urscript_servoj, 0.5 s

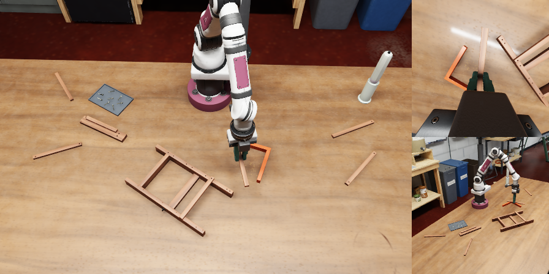R joints -19 26 120 -8 39 -5, 322 113 86, 0 2 -100, 21 -98 -2, 12. Camera 903 62 1084, -55 -5 -84, -6 100 -3
servoj([-0.3251, 0.4613, 2.0939, -0.1411, 0.6751, -0.0827])
rq_move(216)

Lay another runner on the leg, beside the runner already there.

servoj([-0.0359, 0.5652, 1.9039, -0.2098, 0.7665, 0.1239])
rq_move(227)
